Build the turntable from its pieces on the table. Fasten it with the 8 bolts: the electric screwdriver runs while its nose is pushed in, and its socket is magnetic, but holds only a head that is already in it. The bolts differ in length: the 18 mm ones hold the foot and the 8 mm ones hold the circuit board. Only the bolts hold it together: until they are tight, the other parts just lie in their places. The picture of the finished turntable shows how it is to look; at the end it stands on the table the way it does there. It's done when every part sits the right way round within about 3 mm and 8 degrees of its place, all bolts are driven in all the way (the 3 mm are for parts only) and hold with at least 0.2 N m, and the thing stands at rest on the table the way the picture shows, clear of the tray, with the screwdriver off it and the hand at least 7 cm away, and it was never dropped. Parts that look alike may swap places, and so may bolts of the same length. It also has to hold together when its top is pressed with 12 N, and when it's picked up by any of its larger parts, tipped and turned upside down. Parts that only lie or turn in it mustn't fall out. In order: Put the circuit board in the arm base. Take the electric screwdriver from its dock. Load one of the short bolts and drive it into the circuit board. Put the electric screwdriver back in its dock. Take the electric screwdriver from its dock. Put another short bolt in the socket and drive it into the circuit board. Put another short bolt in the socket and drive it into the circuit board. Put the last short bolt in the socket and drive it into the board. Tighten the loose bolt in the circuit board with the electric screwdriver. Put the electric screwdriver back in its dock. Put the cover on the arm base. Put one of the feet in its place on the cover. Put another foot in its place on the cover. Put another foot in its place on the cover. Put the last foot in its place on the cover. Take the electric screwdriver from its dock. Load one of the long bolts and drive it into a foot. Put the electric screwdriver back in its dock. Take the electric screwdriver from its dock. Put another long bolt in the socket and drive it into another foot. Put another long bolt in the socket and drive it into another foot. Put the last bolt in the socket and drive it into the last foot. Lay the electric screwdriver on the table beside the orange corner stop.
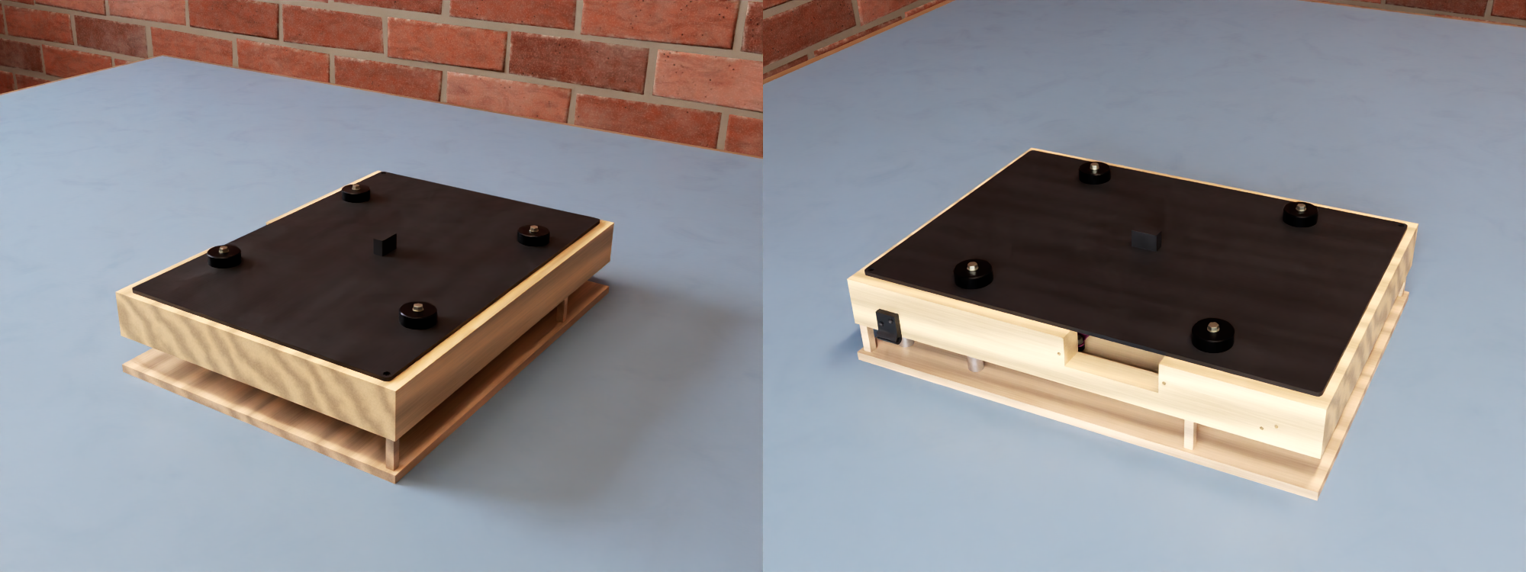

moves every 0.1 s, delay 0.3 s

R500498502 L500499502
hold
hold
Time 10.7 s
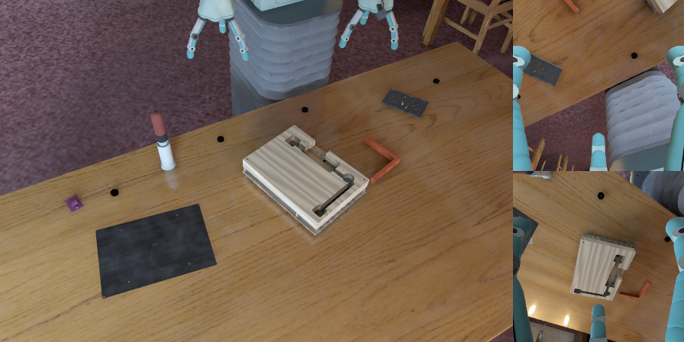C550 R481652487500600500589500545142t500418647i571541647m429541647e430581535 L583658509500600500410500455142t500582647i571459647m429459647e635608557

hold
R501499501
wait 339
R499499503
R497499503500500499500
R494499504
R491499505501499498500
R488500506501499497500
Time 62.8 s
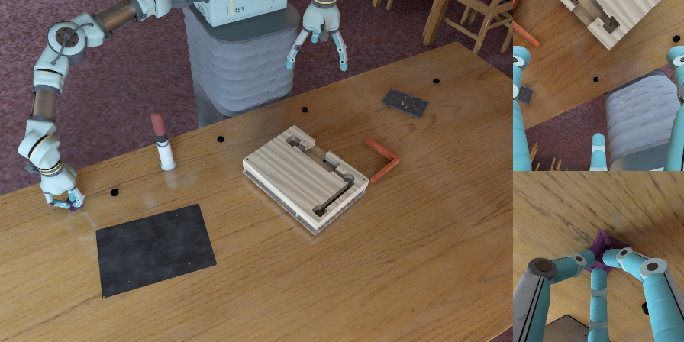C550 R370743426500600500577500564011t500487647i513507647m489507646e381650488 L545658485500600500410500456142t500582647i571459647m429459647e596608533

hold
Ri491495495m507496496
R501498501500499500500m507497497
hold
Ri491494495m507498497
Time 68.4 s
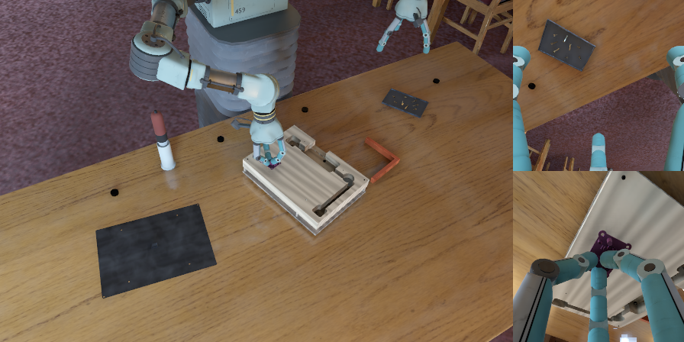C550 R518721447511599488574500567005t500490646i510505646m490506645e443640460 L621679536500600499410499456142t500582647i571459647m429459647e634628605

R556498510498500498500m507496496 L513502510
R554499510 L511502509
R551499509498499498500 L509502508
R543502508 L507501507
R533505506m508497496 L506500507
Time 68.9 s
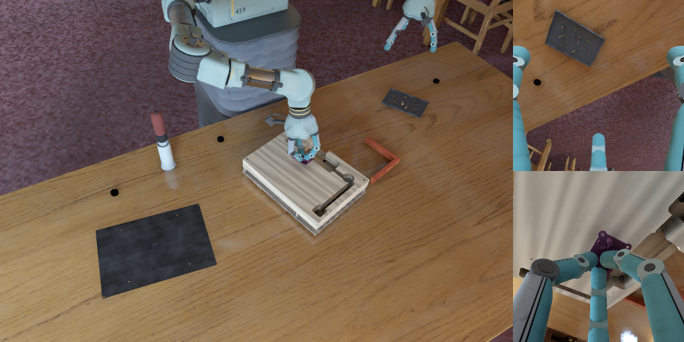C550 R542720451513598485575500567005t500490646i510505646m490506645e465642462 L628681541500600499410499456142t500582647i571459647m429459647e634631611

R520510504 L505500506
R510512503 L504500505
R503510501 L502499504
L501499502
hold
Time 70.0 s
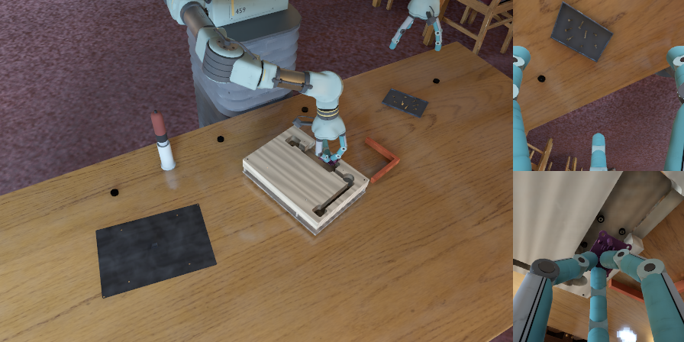C550 R560725454515598484574500567005t500490646i510505646m490506645e483648467 L633683544500600499410500456142t500582647i571459647m429459647e633632614

Rt499503499
Rt499503499
hold
Rt499503498i493498497
Rt499503498
hold
Rt499502499
Rt499502499
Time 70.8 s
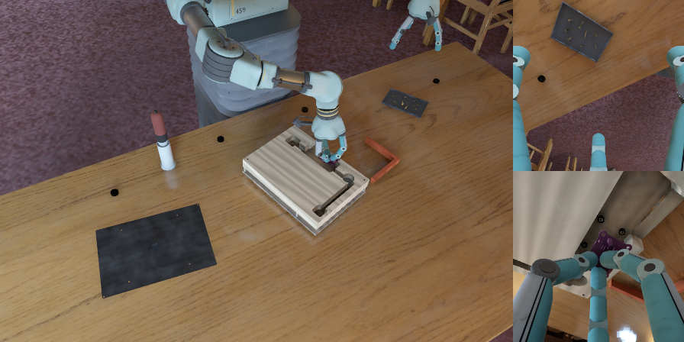C550 R560725454515598484574500567005t500490646i510505646m490506645e482648467 L633683544500600499410500456142t500582647i571459647m429459647e633632614

Rt499502499
Rt499503499
Rt499503499
Rt499503499
Rt499503499
Rt499503498
Rt499503498
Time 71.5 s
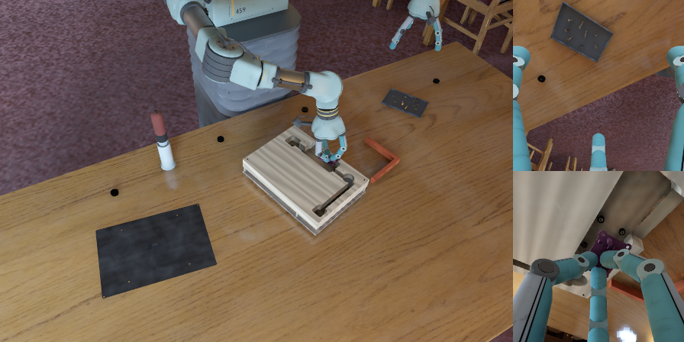C550 R560725454515598484574500567005t500490646i510505646m490506645e482648467 L633683544500600499410500456142t500582647i571459647m429459647e633632614

Rt499503498
Rt499502499
Rt499502499
Rt499502499
Rt499503499
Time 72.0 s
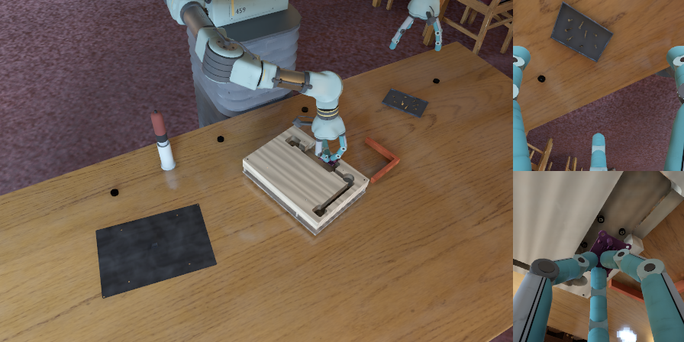C550 R560725454515598484574500567005t500490646i510505646m490506645e482648467 L633683544500600499410500456142t500582647i571459647m429459647e633632614

Rt499503499
Rt499503499
R498499500t499503498
R496502499499501499500t499503498
R494505498498502498500t499502499
R495509498498502497500t499502499
R496510498t499502499
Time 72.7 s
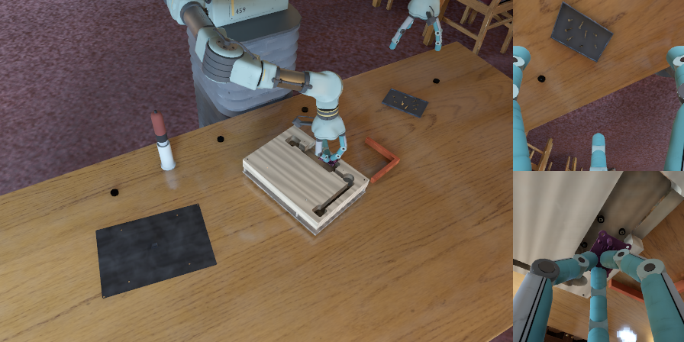C550 R560725454515598484574500567005t500490646i510505646m490506645e482648467 L633683544500600499410500456142t500582647i571459647m429459647e633632614

R498510499499501499500t499503499
R499509500t499503499
R500507500t499503499m508497496
R500506500t499503499
R500504500t499503498i492498496
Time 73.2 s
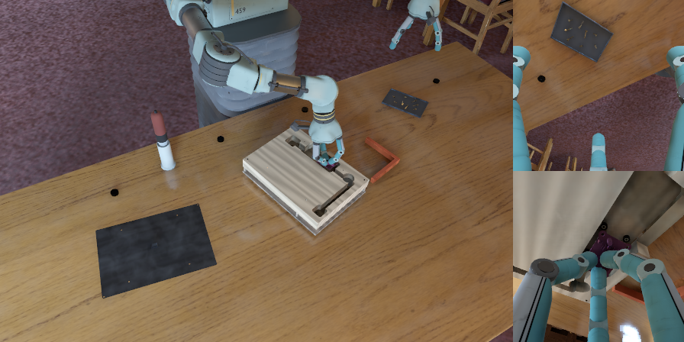C550 R559729453517597482575499566005t500490646i510505646m490506645e480650467 L633683544500600499410500456142t500582647i571459647m429459647e633632614

R499503500t499503498
R499502501t499502498
Rt499502499
Rt499502499
Rt499502499
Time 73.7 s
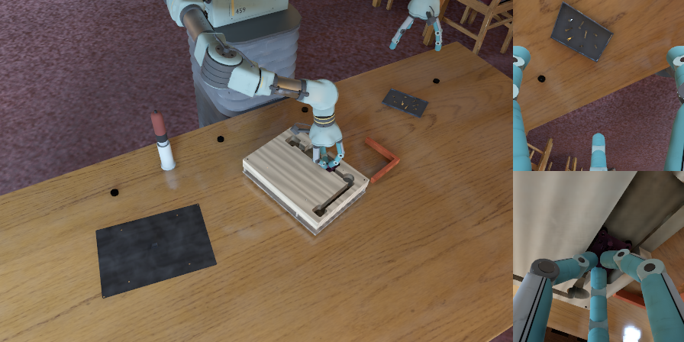C550 R560732453516597481575500566005t500490646i510505646m490506645e481652467 L633683544500600499410500456142t500582647i571459647m429459647e633632614

Rt499503499
Rt499503499m508498496
Rt499502499i494498497m507498497
Rt500501500i498499499m503499499
Rt500499500i501500500m499500500
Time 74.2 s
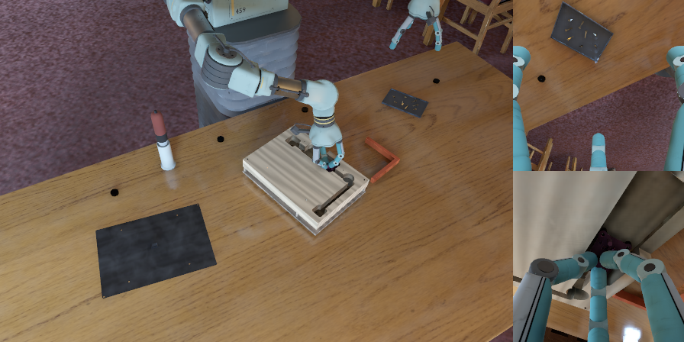C550 R560732453516597481575500566005t500490645i509505646m490506645e482653467 L633683544500600499410500456142t500582647i571459647m429459647e633632614

Rt500497500i502501500m498501500
Ri502501500m498501500
Rt500497500
hold
R498498500t500497501
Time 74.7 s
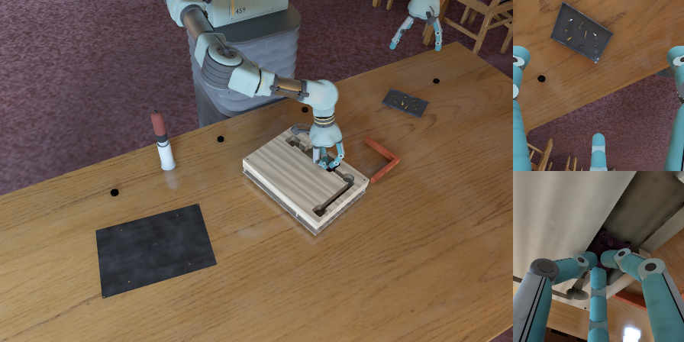C550 R560732453516597481575500566007t500490645i511506646m489506646e482653467 L633683544500600499410500456142t500582647i571459647m429459647e633632614

R498497500t500496502
hold
R499497500t500495502
hold
hold
Rt500495502
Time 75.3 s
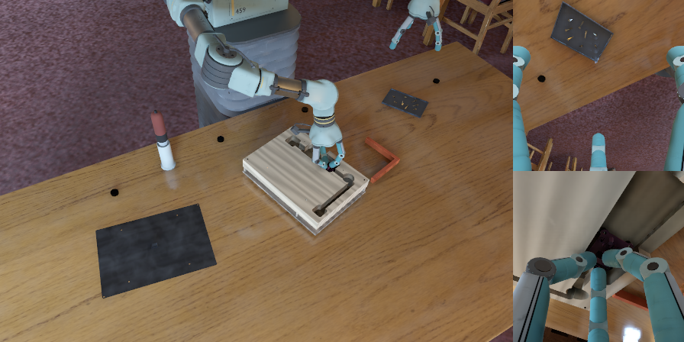C550 R560732453516597481575500566010t500489645i512506646m488507646e482652467 L633683544500600499410500456142t500582647i571459647m429459647e633632614

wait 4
R498498499
R498495499
R498490499
R498484500t500495502
R498477501t500496501
R498471502
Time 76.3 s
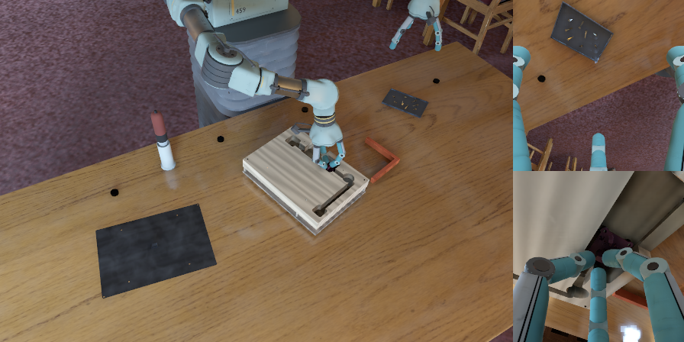C550 R560731453516597481576500566011t500487646i512506646m488507646e482652467 L633683544500600499410500456142t500582647i571459647m429459647e633632614

R498468502t500501499i501501500m499501500
R499469501e500478500
R499473501t500501500i502501501m498501501
R499478500
R498485501i501501501 L498499501
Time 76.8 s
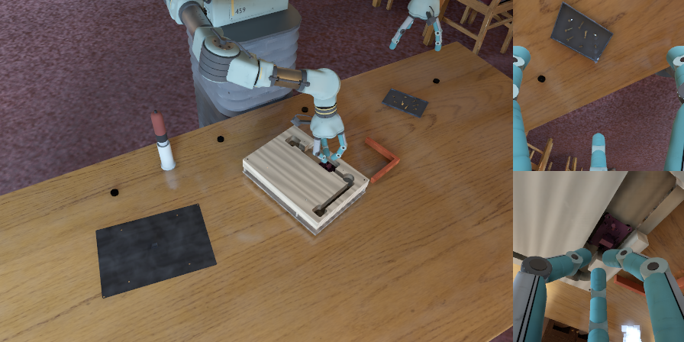C550 R560722453516597481576500566014t500483646i512507646m488507646e480647466 L633683544500600499410500456142t500582647i571459647m429459647e633632614

R498491501
hold
hold
hold
hold
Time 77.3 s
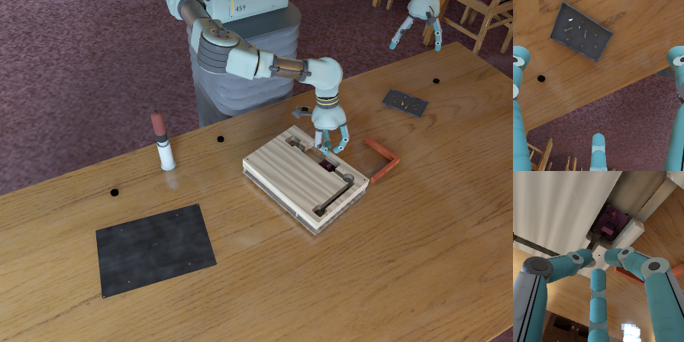C550 R560715453516597481575500566016t500484647i514508647m486508647e480640466 L633683544500600499410500456142t500582647i571459647m429459647e633631614

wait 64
R499495501 Lt500495500i496503500m504503500
R498486501 L499501500500501500500
R495476501t500494500i505503500m495503500 L500503499500503500500t500490500i491505500m509505500
R484468502501500500500t500491500i508505500m492505500 L501506498500504500500t500489500i490505500m510505500
R471466504502500501500t500495500i505503500m496503500 L502508498500505500500t500490500i490505500m510505500
R452471506502500502500t500491500i509505500m491505500 L502511498500506500500t500493500i490505500m510505500
R439477508503500502500t500489500i510506500m490506500 L503512497499507500500t500495500i490506500m510506500
